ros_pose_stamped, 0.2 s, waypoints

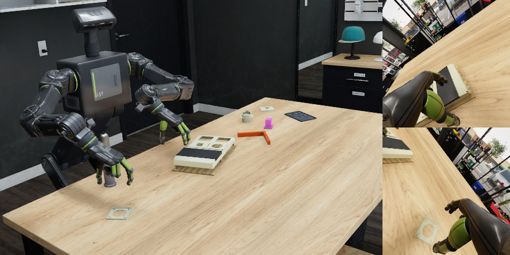R 617 -421 123, 1 0 -100, 84 54 1, 84, tips 15 -3 124, 24 96 125, 6 96 125, -10 40 66, -21 39 60. L 516 -25 108, 5 3 -100, -93 -36 -6, 86, tips 15 4 125, 24 -97 126, 6 -97 125, -10 -40 66, -22 -39 59. Base. Camera 1673 -1228 731, -63 71 -32, 76 65 -6
right_pose: {position: {x: 0.6167, y: -0.4215, z: 0.1230}, orientation: {x: 0.480, y: 0.877, z: 0.004, w: 0.005}}
right_gripper: {position: 0.0843}
right_thumb: {thumb_x: 0.0149, thumb_y: -0.0028, thumb_z: 0.1245}
right_index: {index_x: 0.0238, index_y: 0.0965, index_z: 0.1254}
right_middle: {middle_x: 0.0064, middle_y: 0.0964, middle_z: 0.1252}
right_ring: {ring_x: -0.0101, ring_y: 0.0404, ring_z: 0.0657}
right_little: {little_x: -0.0213, little_y: 0.0389, little_z: 0.0598}
left_pose: {position: {x: 0.5155, y: -0.0250, z: 0.1079}, orientation: {x: -0.825, y: 0.565, z: -0.014, w: 0.028}}
left_gripper: {position: 0.0861}
left_thumb: {thumb_x: 0.0153, thumb_y: 0.0040, thumb_z: 0.1247}
left_index: {index_x: 0.0235, index_y: -0.0971, index_z: 0.1255}
left_middle: {middle_x: 0.0063, middle_y: -0.0970, middle_z: 0.1254}
left_ring: {ring_x: -0.0096, ring_y: -0.0404, ring_z: 0.0658}
left_little: {little_x: -0.0216, little_y: -0.0394, little_z: 0.0591}
base: {forward: 0.0000, left: 0.0000, turn_left: 0.000}

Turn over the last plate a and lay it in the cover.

right_pose: {position: {x: 0.6166, y: -0.4208, z: 0.1152}, orientation: {x: 0.480, y: 0.877, z: 0.004, w: 0.005}}
right_gripper: {position: 0.0847}
right_thumb: {thumb_x: 0.0150, thumb_y: -0.0030, thumb_z: 0.1244}
right_index: {index_x: 0.0237, index_y: 0.0968, index_z: 0.1249}
right_middle: {middle_x: 0.0063, middle_y: 0.0966, middle_z: 0.1252}
right_ring: {ring_x: -0.0101, ring_y: 0.0405, ring_z: 0.0660}
right_little: {little_x: -0.0211, little_y: 0.0391, little_z: 0.0595}
left_gripper: {position: 0.0856}
left_index: {index_x: 0.0235, index_y: -0.0971, index_z: 0.1256}
left_middle: {middle_x: 0.0063, middle_y: -0.0972, middle_z: 0.1254}
left_ring: {ring_x: -0.0096, ring_y: -0.0403, ring_z: 0.0653}
left_little: {little_x: -0.0214, little_y: -0.0395, little_z: 0.0589}
